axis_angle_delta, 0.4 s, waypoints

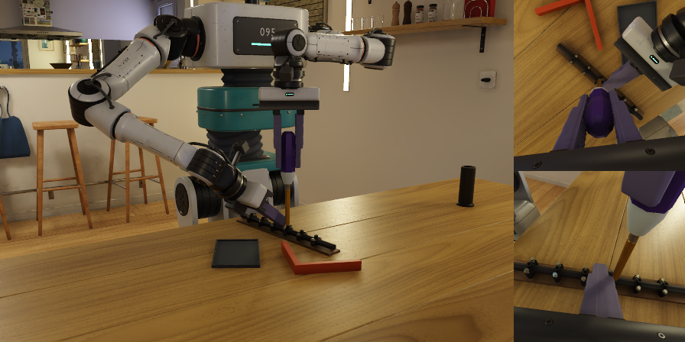R 371 -104 38, -13 79 -60, 99 17 0, 0. L 395 -102 180, 0 0 -100, -50 -87 0, 31. Base. Camera 1261 -707 379, -84 51 -20, 52 86 0

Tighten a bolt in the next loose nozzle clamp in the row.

right position: -0.1 -0.1 -0.7; rotation: -1.00 0.08 -0.01 0.9; gripper: 0.0
left position: -0.3 -0.5 -0.3; rotation: 0.00 0.00 1.00 4.3; gripper: 0.0
base: 0.0 0.0 0.0
